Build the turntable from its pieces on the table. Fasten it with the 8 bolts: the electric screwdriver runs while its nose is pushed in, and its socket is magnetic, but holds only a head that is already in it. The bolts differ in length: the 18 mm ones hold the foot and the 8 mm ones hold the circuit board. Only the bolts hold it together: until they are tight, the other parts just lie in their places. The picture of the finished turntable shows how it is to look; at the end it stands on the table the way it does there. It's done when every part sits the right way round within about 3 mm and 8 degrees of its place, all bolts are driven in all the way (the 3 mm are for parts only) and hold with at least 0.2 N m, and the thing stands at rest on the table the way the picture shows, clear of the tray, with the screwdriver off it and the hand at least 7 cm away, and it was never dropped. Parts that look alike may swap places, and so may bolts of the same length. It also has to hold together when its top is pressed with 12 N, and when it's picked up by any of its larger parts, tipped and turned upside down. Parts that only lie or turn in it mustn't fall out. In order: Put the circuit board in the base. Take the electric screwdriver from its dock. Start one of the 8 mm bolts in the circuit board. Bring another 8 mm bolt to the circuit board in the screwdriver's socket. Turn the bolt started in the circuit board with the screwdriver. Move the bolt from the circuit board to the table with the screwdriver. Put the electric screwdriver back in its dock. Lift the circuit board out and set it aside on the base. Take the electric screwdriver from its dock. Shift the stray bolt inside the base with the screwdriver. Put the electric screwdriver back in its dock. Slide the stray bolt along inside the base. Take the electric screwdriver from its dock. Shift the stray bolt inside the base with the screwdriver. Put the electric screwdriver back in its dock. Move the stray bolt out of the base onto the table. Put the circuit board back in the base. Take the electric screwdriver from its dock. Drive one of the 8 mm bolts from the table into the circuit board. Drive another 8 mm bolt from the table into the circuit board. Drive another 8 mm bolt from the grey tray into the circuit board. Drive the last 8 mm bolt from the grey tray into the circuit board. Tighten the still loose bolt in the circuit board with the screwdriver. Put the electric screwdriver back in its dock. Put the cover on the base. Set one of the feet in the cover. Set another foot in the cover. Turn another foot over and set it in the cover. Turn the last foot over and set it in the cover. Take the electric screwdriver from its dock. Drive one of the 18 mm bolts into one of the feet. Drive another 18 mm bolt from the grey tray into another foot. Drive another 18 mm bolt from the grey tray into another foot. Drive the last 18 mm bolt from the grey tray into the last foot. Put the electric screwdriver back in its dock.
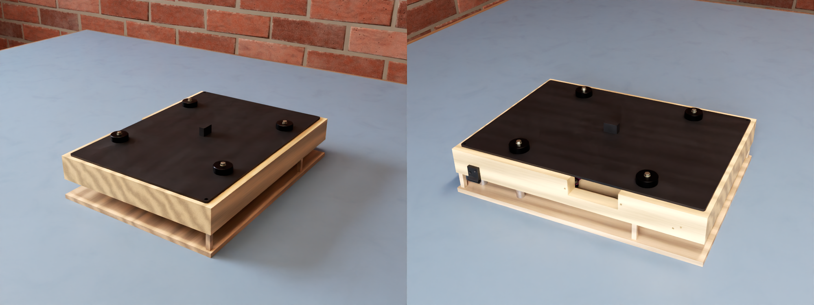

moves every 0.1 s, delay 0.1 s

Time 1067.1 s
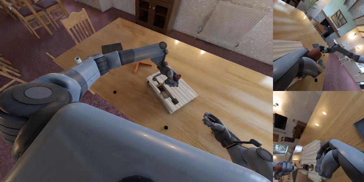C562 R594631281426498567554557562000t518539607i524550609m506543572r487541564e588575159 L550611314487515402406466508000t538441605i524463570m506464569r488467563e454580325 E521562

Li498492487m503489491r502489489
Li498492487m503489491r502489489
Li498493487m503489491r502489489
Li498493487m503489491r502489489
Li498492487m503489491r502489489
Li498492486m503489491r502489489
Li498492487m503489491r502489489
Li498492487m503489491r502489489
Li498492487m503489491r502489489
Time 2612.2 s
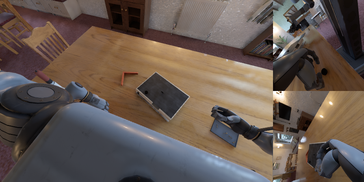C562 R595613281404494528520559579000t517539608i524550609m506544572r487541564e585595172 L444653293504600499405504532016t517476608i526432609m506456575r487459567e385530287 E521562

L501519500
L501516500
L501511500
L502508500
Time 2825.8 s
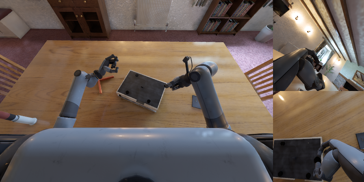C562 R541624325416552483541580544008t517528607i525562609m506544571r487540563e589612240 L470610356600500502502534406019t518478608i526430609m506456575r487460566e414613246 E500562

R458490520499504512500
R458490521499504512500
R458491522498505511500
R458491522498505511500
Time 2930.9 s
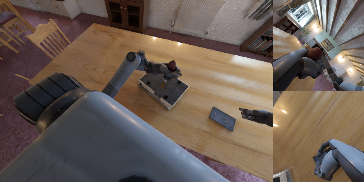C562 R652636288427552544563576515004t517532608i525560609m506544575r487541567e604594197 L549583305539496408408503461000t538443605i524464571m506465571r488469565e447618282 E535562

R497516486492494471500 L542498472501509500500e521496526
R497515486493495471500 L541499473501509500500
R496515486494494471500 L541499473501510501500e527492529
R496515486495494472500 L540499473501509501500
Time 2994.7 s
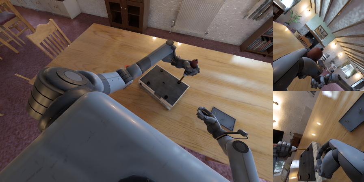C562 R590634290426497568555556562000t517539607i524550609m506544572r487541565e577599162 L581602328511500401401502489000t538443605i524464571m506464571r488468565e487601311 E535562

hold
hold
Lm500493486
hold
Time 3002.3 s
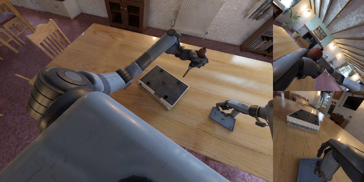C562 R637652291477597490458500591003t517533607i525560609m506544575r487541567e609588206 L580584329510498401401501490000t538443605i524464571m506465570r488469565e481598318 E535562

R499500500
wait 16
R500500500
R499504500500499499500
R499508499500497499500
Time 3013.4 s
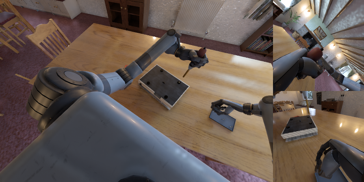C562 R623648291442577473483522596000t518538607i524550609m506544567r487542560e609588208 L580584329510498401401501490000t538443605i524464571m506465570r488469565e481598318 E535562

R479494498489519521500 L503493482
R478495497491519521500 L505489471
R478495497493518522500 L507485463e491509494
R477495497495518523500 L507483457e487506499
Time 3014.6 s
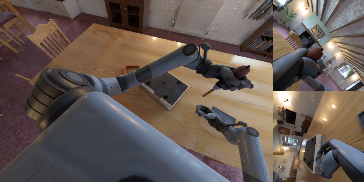C562 R589638292409480536522549584000t518538607i524550609m506544567r487542560e585605179 L589566282510498400400502490000t538443605i524464571m506465570r488468565e478604313 E535562

R493500498502505507500 L502495487
R497500499501502503500
hold
L499499500
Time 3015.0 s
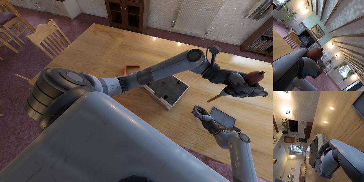C562 R587637292414471542524549583000t518538607i524550609m506544567r487542560e581606178 L590565277510498401400501490000t538443605i524464571m506465570r488468565e478604312 E535562

Lm500492488
R500500500
hold
hold
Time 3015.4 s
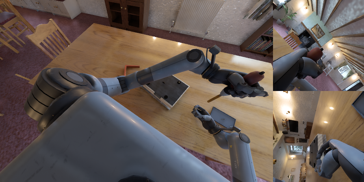C562 R587637292414471542524550583000t518538607i524550609m506544567r487542560e581606178 L590565277510498401400501490000t538443605i524464571m506465570r488468565e478604312 E535562

hold
hold
Rt501502500 L500499500
hold
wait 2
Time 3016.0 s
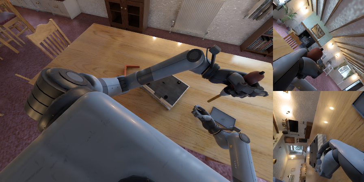C562 R587637292414471542524550583000t518539608i524550609m506544567r487542560e581606178 L590565277510498401400501490000t538443605i524464571m506465570r488468565e478604312 E535562

Ri500496497
hold
Lr499490491
hold
hold
hold
hold
hold
Lr499490490
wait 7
R500499500500498499500 L500502499
R500497500500495499500 L500507498
R500493501500491499500 L499513498i501491485
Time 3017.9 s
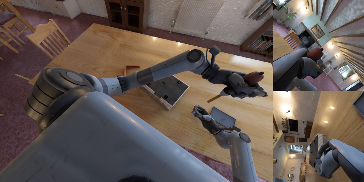C562 R587637292412472539521549584000t518539608i524550609m506544567r487542560e583606179 L590566277510498401400501490000t538443605i524464571m506465570r488468565e478604312 E535562

R501489502500487499500 L499520498i501491485
R502487501499484498500 L499524499i501491485
R502487500499483498500 L500525499i501491485
R502490500500486499500 L500520499i501491485
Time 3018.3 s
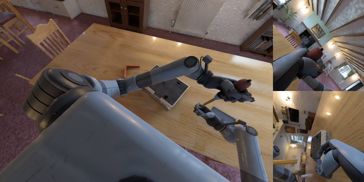C562 R587632291405474518503550587000t518539608i524550609m506544567r487542560e591603186 L590576276510497401401501490000t538443605i524464571m506465570r488468565e476607308 E535562

R501493500500491499500 L500514499i501491485
R500496500500495499500 L500507500i501491485
Li501491485
Li501491485
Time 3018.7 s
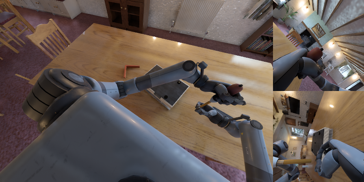C562 R587630291404475510496550587000t518539608i524550609m506544567r487542560e594602190 L590581276510498401400501490000t538443605i524464571m506465570r488468565e475608307 E535562

Li501491485
Li501491485
Li501491485
Li501491485r499490489
Li501491485
Li501491485
Li501491485
Li501491485
Li501491485
Li501491485
Li501491485
Li501491485r499490490
Li501491485
Li501491485
Li501491485m500492489
Li501491485
Li501491485
Li501491485
Li501491485
Li501491485
Li501491485
Li501491485
Li501491485
Rt500502500 Li501491485
Li501491485m500492488
Li501491485
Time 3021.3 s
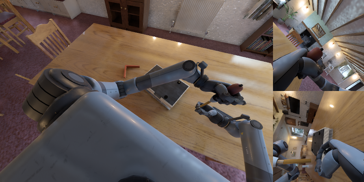C562 R587630291404475510496550587000t518539608i524550609m506544567r487542560e593602189 L590580276510498401400501490000t538443605i524464571m506464570r488469565e475608307 E535562

Li501491485
Li501491485
Li501491485
Li501491485
Li501491485
Li501491485
Li501491485
Li501491485
Li501491485
Li501491485
Li501491485r499490491
Li501491485
Rt501502499 Li501491485
Li501491485
Li501491485
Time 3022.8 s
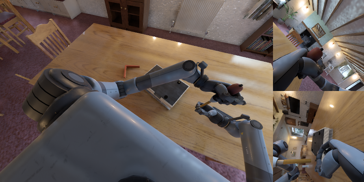C562 R587630291404475510496550587000t517539608i524550609m506544567r487542560e593602189 L590580276510498401400501490000t538443605i524464571m506464570r488468565e475608307 E535562

Li501491485
Li501491485r499490490
Li501491485
R500498500501500501500 Li501491485
R500495500502501502500 Li501491485m501492487
R500493500502502502500 Li501491485
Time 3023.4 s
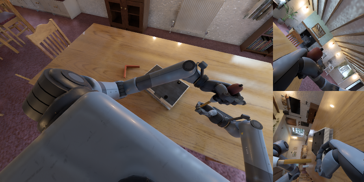C562 R588629291404474510495549587000t517539607i524550609m506544567r487542560e593602190 L590580276510498401400501490000t538443605i524464571m506464570r488468565e475608307 E535562

R500494500m500500501 L499499499i501491485
R499494501 Li501491485
R499494501r500500501 Li501491485
Li501491485
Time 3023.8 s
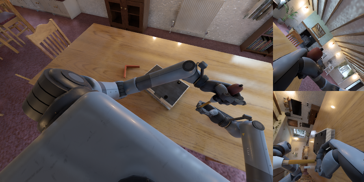C562 R587626291405472511496548588000t517539607i524550609m506544568r487542560e593602188 L590580276510498401400501490000t538443605i524464571m506465570r488468565e475608307 E535562

R499498500 Li501491485
R498498500 Li501491485
R497498500 Li501491485
R497499500i500495496 Li501491485
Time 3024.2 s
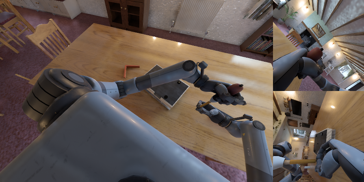C562 R587626291405472511496548588000t517539607i524550609m506544568r487542560e593602188 L590580276510498401401501490000t538443605i524464571m506465570r488468565e475608307 E535562

R497499500 Li501491485
R498499500500500498500 Li501491485
R501498500499500493500 Li501491485
R503498500499500490500 Li501491485r499490489
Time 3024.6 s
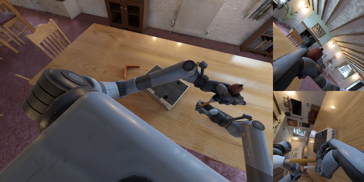C562 R586626291404475511497548588000t517539607i524550609m506544568r487542561e593602188 L590580276510498401401501490000t538443605i524464571m506465570r488468565e475608307 E535562

R503497500499500489500e510489494 Li501491485
R503497500499500489500 Li501491485
R503497500499500490500 Li501491485
R501497500499500493500 Li501491485
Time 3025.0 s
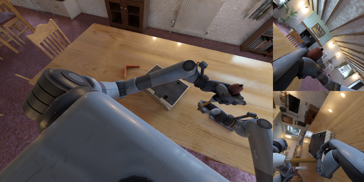C562 R588626291401493511506549587000t517539607i524550609m506544568r487542561e597597185 L590580276510498400400501490000t538443605i524464571m506465570r488469565e475608307 E535562

R500498500 Li501491485
Li501491485
Li501491485
L500500500500500500500i501491485
Li501491485r499490490
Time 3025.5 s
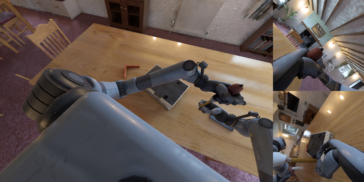C562 R588626291401495511507550586000t517539607i524550609m506544568r487542561e597597184 L590580276510499400400501490000t538443605i524464571m506465570r488469565e475608307 E535562

Li501491485
Li501491485
Rr500500499 Li501491485
R500500499i500496497m500500499 Li501491485
Ri500497498 Li501491485
R500500499t502501500 Li501491485
R499500499500500499500i500498499m500500501r500500501 Li501491485
Rt501500500m500500502r500499502 Li501491485
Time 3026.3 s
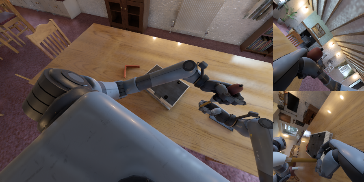C562 R588626291401495511507550587000t517539607i524550609m506544567r487542560e597597184 L590580276510498400400501490000t538443605i524464571m506465570r488469565e475608307 E535562

R499500499m500500503 Li501491485
R499501499i500499499r500499502 Li501491485
R499502499m500500502r500500502 Li501491485
R499504499m500500502r500500502 Li501491485
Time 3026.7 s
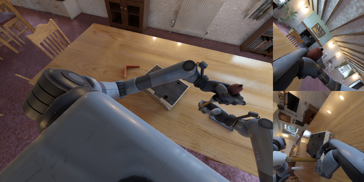C562 R588626291401496511508549587000t517538607i524550609m506544570r487540562e597597184 L590581276510498401400501490000t538443605i524464571m506465570r488469565e475608307 E535562

R500506500 Li501491485
R500507500r500500501 Li501491485
R499509500m500500501 Li501491485
R499510500r500500501 Li501491485
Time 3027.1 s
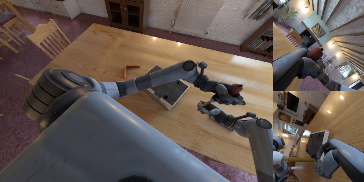C562 R588629291401496511508550587000t518538607i524550609m506544572r487541564e596598185 L590581276510498401400501490000t538443605i524464571m506465570r488469565e475608307 E535562

R500510500 Li501491485
R502510499 Li501491485
R504507499 Lr499490491
R506505499
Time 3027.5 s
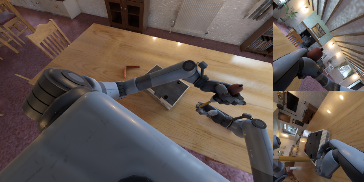C562 R588633291401496511508549587000t518539607i524550608m506544572r487541564e596599186 L590580276510498401400501490000t538443605i524464571m506465570r488469565e475608307 E535562

R505503499
R503501499 Li501491485
Li501491485
Li501491485
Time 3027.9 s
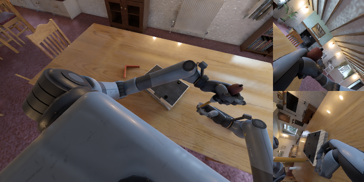C562 R590634290401496511508549587000t518539607i524550608m506544572r487541565e596599187 L590580276510498401400501490000t538443605i524464571m506465570r488468565e475608307 E535562

Li501491485
Li501491485
Li501491485
Li501491485
Li501491485r499490490
Li501491485
Li501491485
Li501491485
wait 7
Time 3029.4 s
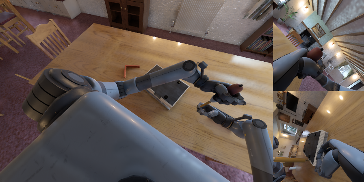C562 R590634290401496511508550587000t518539607i524550608m506544572r487541565e596599187 L590580276510498401400501490000t538443605i524464571m506465570r488468565e475608307 E535562

hold
hold
hold
hold
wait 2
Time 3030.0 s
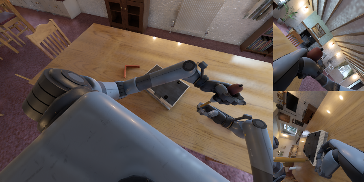C562 R590634290401496511508550587000t518539607i524550608m506544572r487541565e596599187 L590580276510498401400501490000t538443605i524464571m506465570r488468565e475608307 E535562

hold
hold
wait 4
L498500503
L495500509
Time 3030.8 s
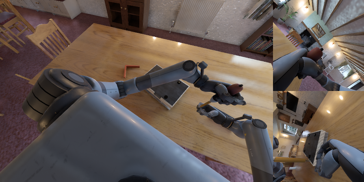C562 R590634290401496511508550587000t518539607i524550608m506544572r487541565e596599187 L590580276510498401400501490000t538443605i524464571m506465570r488468565e475608307 E535562

L491500519
L486501530
L482502538r499490489
L480502540
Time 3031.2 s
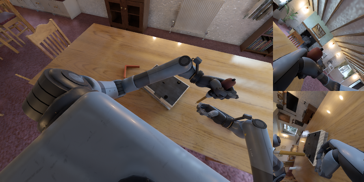C562 R590634290401496511508549587000t518539607i524550608m506544572r487541565e596599187 L585581286510498401401501490000t538443605i524464571m506465570r488468565e471607310 E535562

L479502541
L478501541
L478501542m501492488
L479500543
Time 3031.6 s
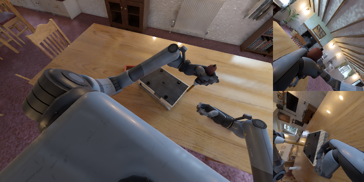C562 R590634290401496511508550587000t518539607i524550608m506544572r487541565e596599187 L576582305510498401401501490000t538443605i524464571m506465570r488469564e466605314 E535562

L481500545501500499500
L483500545
L482501544r499490490
L479502544501501500500
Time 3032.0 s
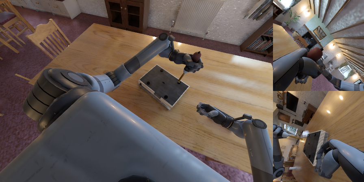C562 R590634290401496511508550587000t518539607i524550608m506544572r487541565e596599187 L568583325511498401401502489000t538443605i524464571m506465570r488469564e465600320 E535562

L477502544
L478501544
L480502543
L481504540
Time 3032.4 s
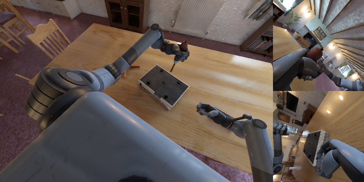C562 R590634290401496511508550587000t518539607i524550608m506544572r487541565e596599187 L558584344510498401401502490000t538443605i524464571m506465570r488469564e467593327 E535562

L485507531
L490511521
L495515511
L498518503r499490491
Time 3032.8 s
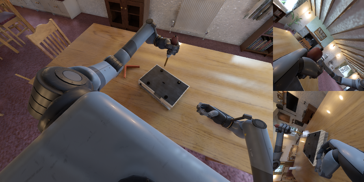C562 R590634290401496511508550587000t518539607i524550608m506544572r487541565e596599187 L552587356510498401401502490000t538443605i524464571m506465570r488469564e470588330 E535562

L499516500
L500511499
L500505499
hold
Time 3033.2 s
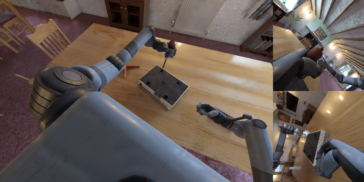C562 R590634290401496511508550587000t518539607i524550608m506544572r487541565e596599187 L552594357510498401401502490000t538443605i524464571m506465570r488468565e472588330 E535562

hold
hold
hold
hold
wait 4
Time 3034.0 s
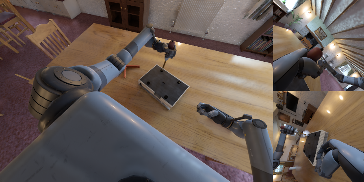C562 R590634290401496511508550587000t518539607i524550608m506544572r487541565e596599187 L552595357510498401401502490000t538443605i524464571m506465570r488468565e472588330 E535562

hold
hold
hold
hold
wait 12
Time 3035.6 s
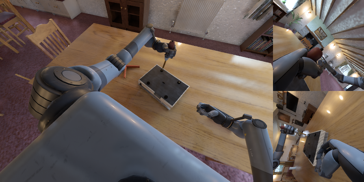C562 R590634290401496511508550587000t518539607i524550608m506544572r487541565e596599187 L552595357510498401401502490000t538443605i524464571m506465570r488468565e472588330 E535562

hold
hold
hold
hold
Lm501492489
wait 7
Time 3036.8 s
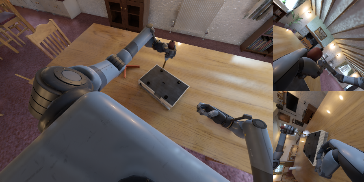C562 R590634290401496511508550587000t518539607i524550608m506544572r487541565e596599187 L552595357510498401401502490000t538443605i524463571m506464570r488468565e472588330 E535562

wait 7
Lm501492488
hold
hold
hold
hold
hold
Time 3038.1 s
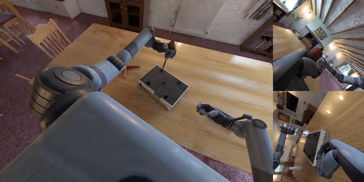C562 R590634290401496511508550587000t518539607i524550608m506544572r487541565e596599187 L552595357510498401401502490000t538443605i524463571m506464570r488468565e472588330 E535562

Li501491486
hold
hold
hold
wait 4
